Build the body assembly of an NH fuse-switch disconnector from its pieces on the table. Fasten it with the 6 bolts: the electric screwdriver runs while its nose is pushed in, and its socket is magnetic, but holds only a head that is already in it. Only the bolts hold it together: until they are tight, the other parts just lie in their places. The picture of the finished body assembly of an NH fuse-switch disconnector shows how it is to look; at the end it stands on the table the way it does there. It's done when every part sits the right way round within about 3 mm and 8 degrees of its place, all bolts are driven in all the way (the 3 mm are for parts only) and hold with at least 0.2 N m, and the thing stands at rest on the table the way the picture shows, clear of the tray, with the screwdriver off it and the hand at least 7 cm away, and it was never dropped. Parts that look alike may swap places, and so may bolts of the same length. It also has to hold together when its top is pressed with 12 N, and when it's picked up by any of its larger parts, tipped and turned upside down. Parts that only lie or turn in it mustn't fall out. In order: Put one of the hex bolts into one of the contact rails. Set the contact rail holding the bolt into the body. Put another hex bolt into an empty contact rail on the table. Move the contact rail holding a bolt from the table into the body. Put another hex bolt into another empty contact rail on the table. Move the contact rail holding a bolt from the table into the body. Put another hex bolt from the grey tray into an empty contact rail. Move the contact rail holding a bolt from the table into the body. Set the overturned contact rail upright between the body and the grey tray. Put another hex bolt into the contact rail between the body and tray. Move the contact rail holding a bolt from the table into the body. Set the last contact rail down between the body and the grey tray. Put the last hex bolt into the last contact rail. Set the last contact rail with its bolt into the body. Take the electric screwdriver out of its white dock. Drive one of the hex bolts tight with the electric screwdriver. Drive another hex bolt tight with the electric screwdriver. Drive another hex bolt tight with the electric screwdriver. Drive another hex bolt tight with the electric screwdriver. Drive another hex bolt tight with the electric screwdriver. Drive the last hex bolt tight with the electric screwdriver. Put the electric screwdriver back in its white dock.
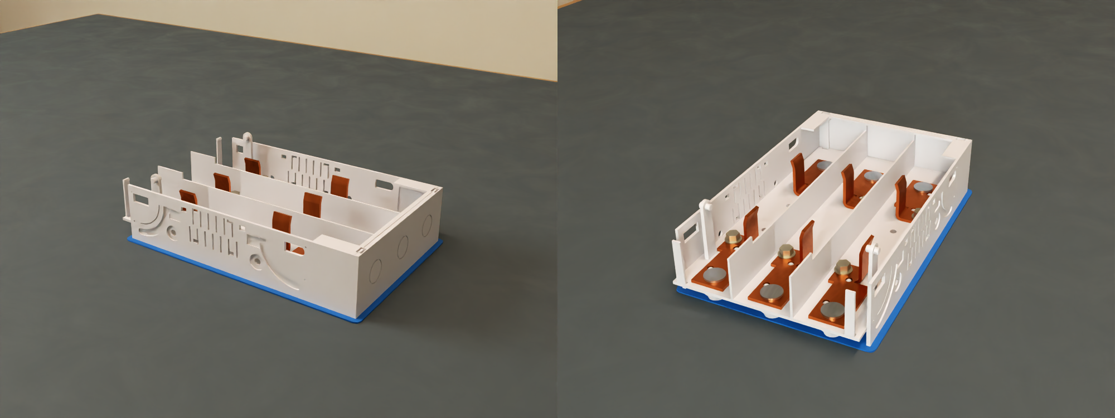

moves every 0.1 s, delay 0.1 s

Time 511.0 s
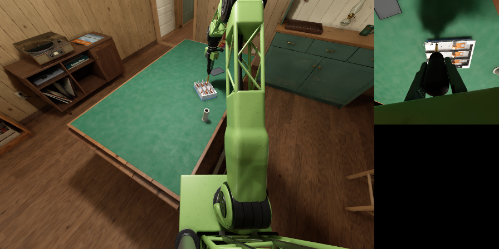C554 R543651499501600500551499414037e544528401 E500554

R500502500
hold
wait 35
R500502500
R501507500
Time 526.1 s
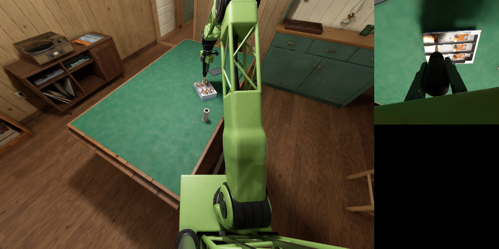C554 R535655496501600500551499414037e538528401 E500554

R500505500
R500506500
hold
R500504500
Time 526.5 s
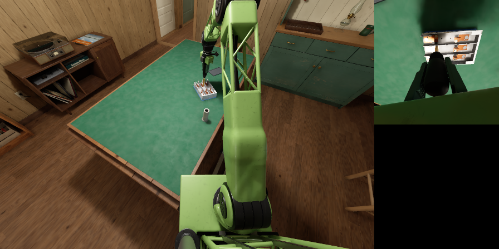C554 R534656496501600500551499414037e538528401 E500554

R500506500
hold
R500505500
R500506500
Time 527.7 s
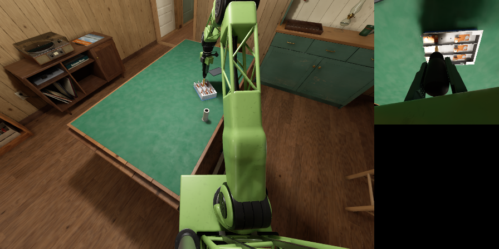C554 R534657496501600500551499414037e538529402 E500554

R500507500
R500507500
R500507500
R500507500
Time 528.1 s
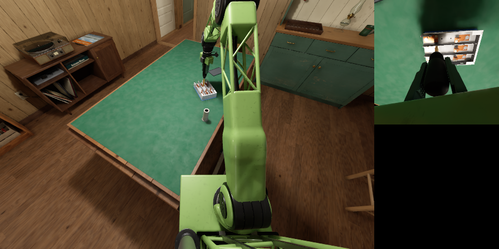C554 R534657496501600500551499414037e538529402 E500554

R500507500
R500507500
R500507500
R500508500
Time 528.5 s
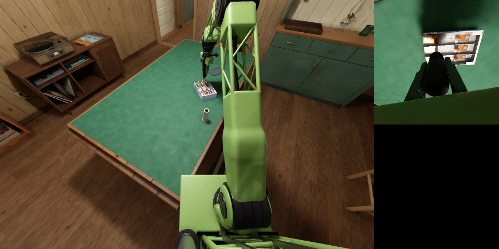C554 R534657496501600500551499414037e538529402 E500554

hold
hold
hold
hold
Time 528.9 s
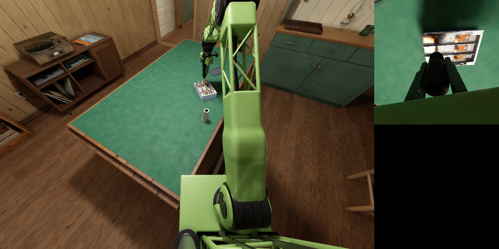C554 R534657496501600500551499414037e538529402 E500554

hold
hold
hold
hold
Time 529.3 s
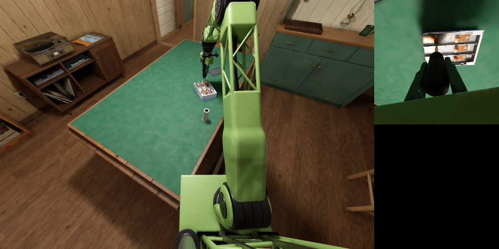C554 R534657496501600500551499414037e538529402 E500554

hold
hold
hold
hold
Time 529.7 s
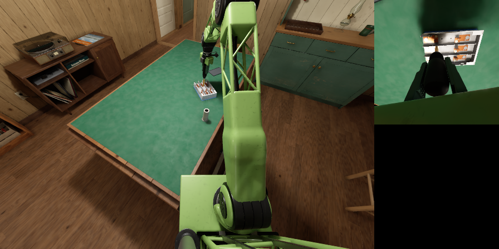C554 R534657496501600500551499414037e538529402 E500554

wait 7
R500506500
R500503500
R500498500
R500494500
R500492499
R499484499
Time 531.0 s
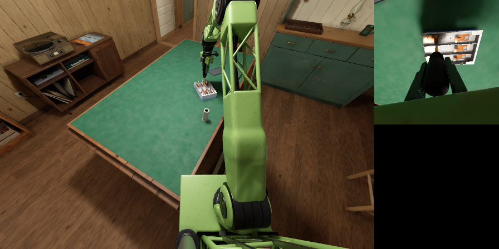C554 R535656496501600500551499414037e538528401 E500554

R498479499
R497483499
R496488499
R490490496
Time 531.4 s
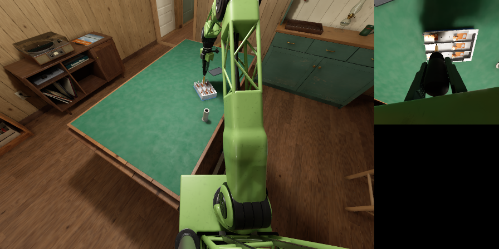C554 R534649495501600500551499414037e538524398 E500554

R483493494
R481498493
R484502494
R490505496
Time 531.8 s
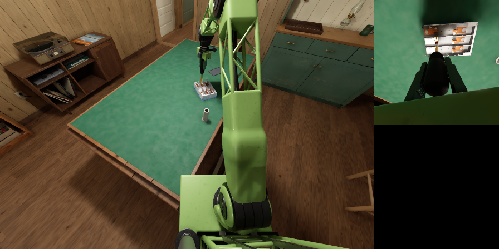C554 R527647493501600500551499414037e533523396 E500554

R494507498
R498509500
R500510500
R501506500
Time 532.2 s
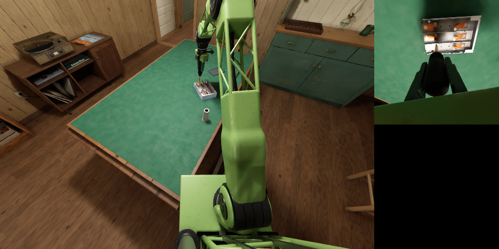C554 R524651492501600500551499414037e532524397 E500554

hold
hold
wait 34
R500501500
R501506501
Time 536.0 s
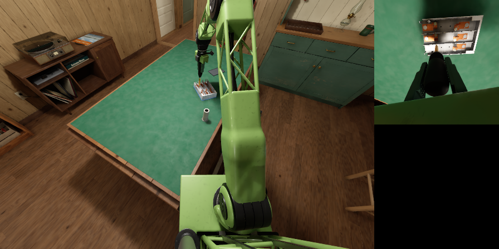C554 R525652492501600500551499414037e533525398 E500554

R501508501
R501507501
R500506500
R500507500
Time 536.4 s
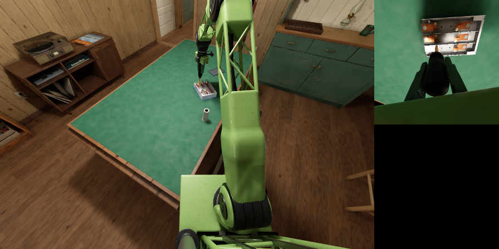C554 R525655493501600500551499414037e533526399 E500554

hold
hold
R500504500
R500505500
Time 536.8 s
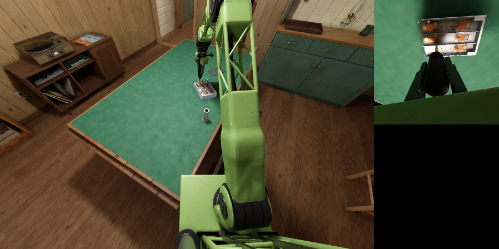C554 R525656493501600500551499414037e533526399 E500554

hold
R500505500
hold
R500505500
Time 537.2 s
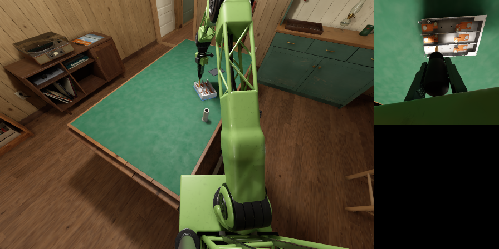C554 R525656493501600500551499414037e533527400 E500554

R500505500
R500506500
hold
hold
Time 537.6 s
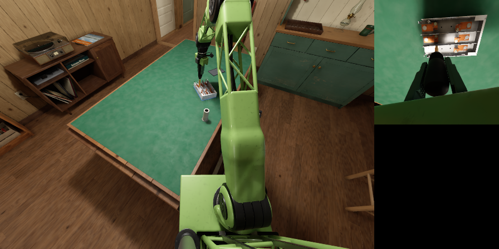C554 R525657493501600500551499414037e533527400 E500554

R500506500
hold
R500506500
hold
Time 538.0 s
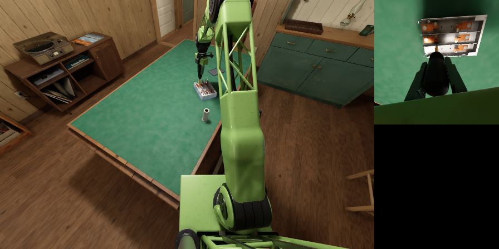C554 R525657493502600500551499414037e532527400 E500554

R500506500
hold
R500506500
hold
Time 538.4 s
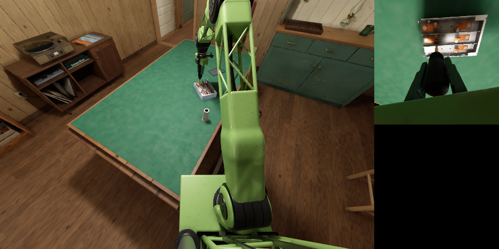C554 R525657493501600500551499414037e533527400 E500554

R500506500
R500506500
hold
hold
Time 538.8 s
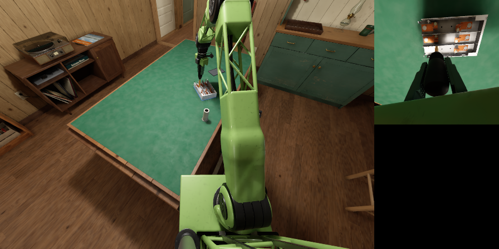C554 R525657493501600500551499414037e533527400 E500554

R500506500
hold
hold
R500507500
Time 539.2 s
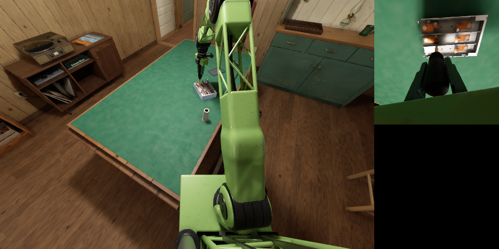C554 R525657493502600500551499414037e532527400 E500554

hold
hold
hold
hold
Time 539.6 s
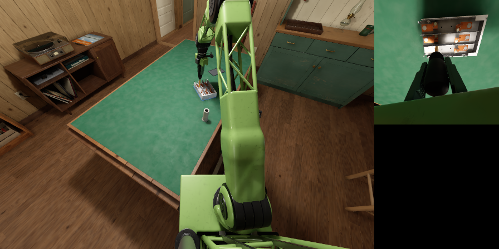C554 R525657493501600500551499414037e532527400 E500554

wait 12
R500504500
R500500500
R500495500
R499491499
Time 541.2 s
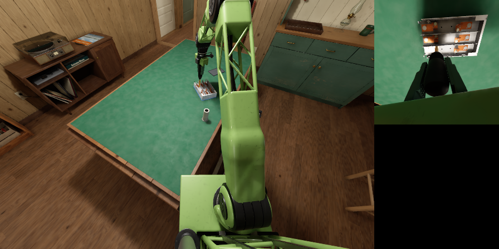C554 R525656493501600499551499414037e533527400 E500554

R499488499
R498481499
R499482499
R500486498
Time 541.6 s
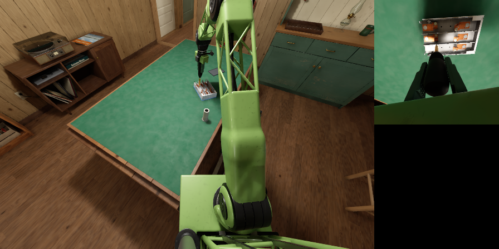C554 R524651492501600500551499414037e532523397 E500554

R502490494
R502493486
R502494481
R502495480
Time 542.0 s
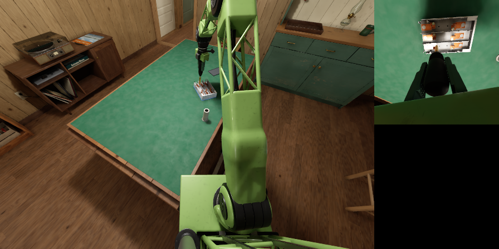C554 R525647488501600500551499414037e533518393 E500554

R501497480
R501499479
R501500479
R502501479
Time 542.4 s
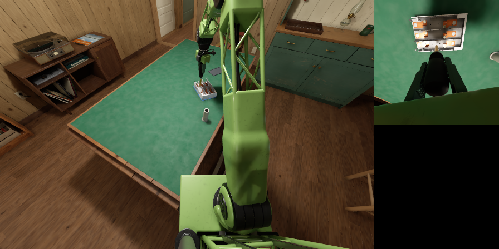C554 R525647479501600500551499414037e533513387 E500554

R502503481
R501506488
R500508495
R500509499
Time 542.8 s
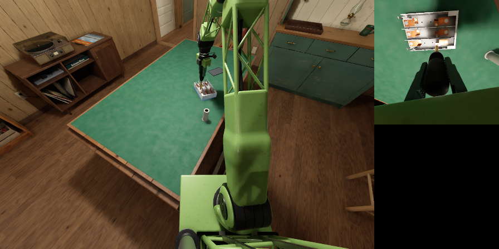C554 R526649472501600500551499414037e533511386 E500554

R500507500
hold
hold
hold
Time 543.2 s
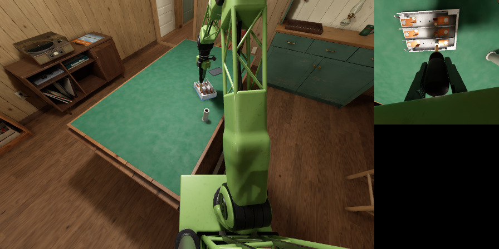C554 R526652472501600500551499414037e533512387 E500554

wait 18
R500501499
R500505499
R499509499
R499509499
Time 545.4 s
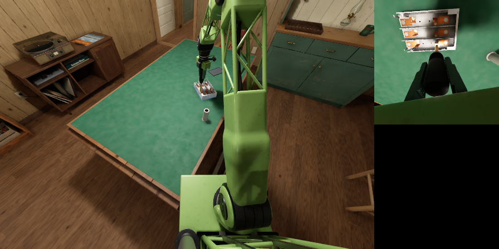C554 R526654472501600500551499414037e533513388 E500554

R500507500
R500506500
R500505500
R500503499
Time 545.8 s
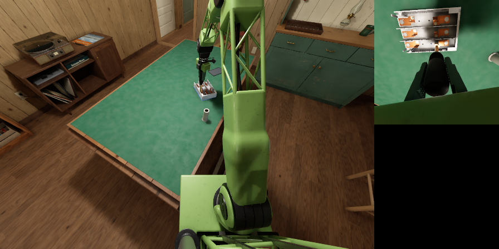C554 R526656472501600500551499414037e533514388 E500554

hold
R500505500
hold
R500505500
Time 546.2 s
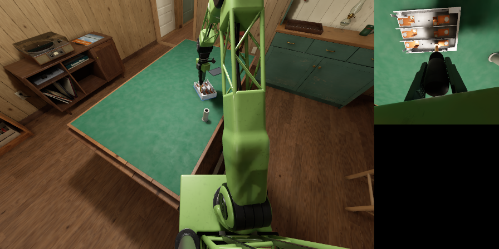C554 R526656472502600500551499414037e533514389 E500554

R500505499
R500506499
hold
hold
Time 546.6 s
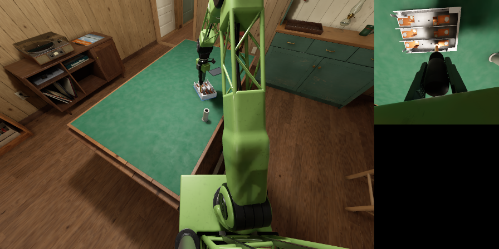C554 R526657472501600501551500414037e533514389 E500554

R500506500
hold
hold
hold
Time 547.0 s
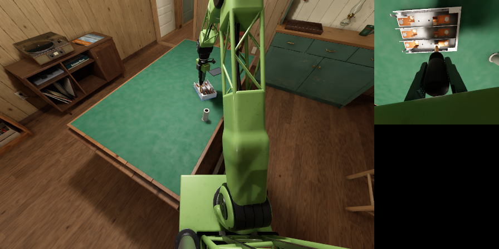C554 R526657472501600500551500414037e533514389 E500554

R500506500
hold
hold
hold
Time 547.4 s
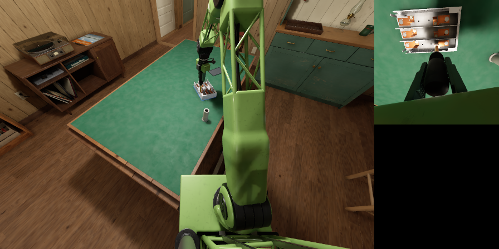C554 R526657472501600500551500414037e533514389 E500554

hold
R500506500
hold
hold
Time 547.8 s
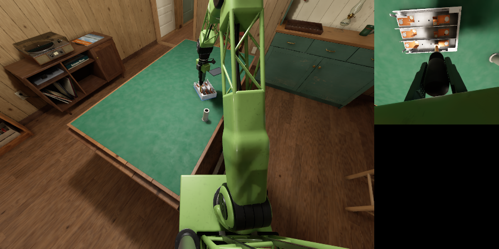C554 R526657472501600500551500414037e533515390 E500554

hold
R500506499
hold
hold
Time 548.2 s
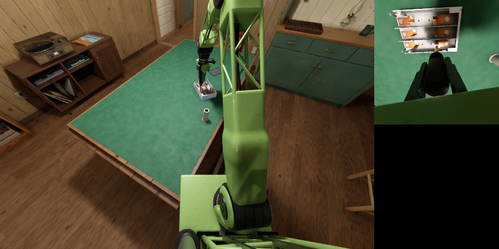C554 R526657472501600500551500414037e533515389 E500554

R500506500
hold
hold
hold
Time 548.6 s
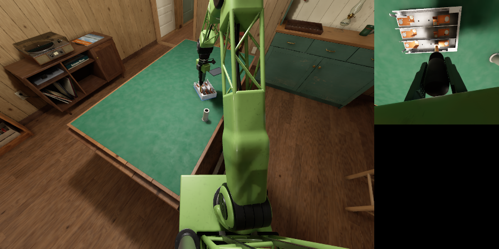C554 R526657472501600500551500414037e533515389 E500554

hold
hold
hold
hold
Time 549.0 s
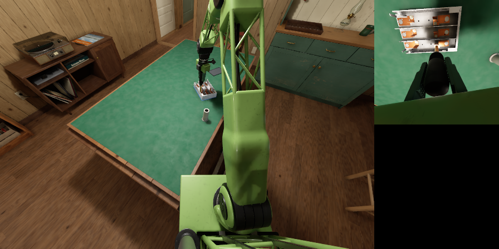C554 R526657472501600500551500414037e533515390 E500554

hold
hold
hold
hold
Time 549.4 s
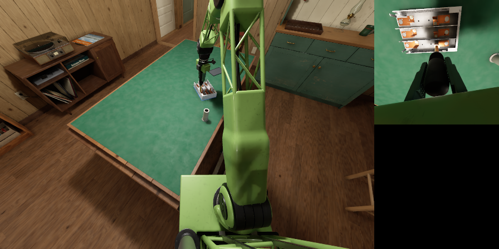C554 R526657472501600500551500414037e533515390 E500554

hold
hold
hold
hold
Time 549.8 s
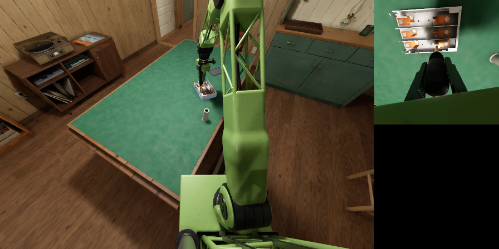C554 R526657472501600500551499414037e533515390 E500554

hold
hold
R499505500
R500501500
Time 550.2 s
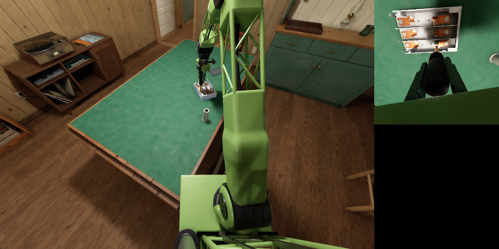C554 R526657472501600500551500414037e533515389 E500554

R499497500
R499493500
R499490500
R501482500
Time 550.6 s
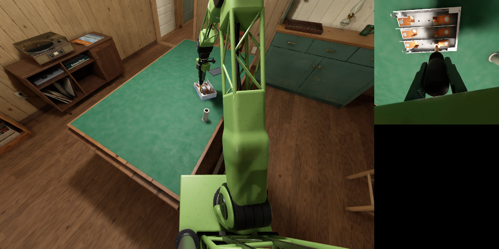C554 R526656472502600500551499414037e533513388 E500554

R502478500
R501481501
R501484500
R501485494
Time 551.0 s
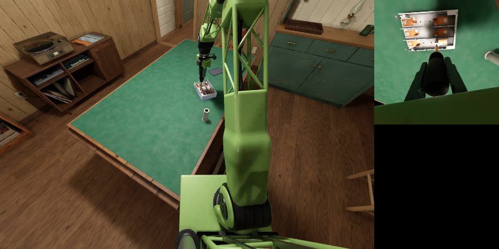C554 R526648472501600500551499414037e534510384 E500554

R501483484
R502475472
R503469461
R502473453
